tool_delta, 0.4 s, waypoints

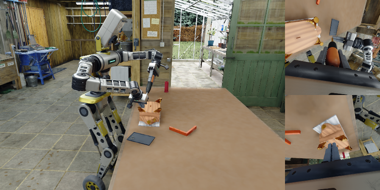R 2 488 1201, 25 78 58, -91 0 40, 2. L 57 357 1320, -27 74 -61, -35 -67 -66, 34. Base. Camera 646, 0 32 95, 100 0 0

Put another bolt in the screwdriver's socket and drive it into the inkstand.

R499500500500498499498 L499500503499500500490 B500500500
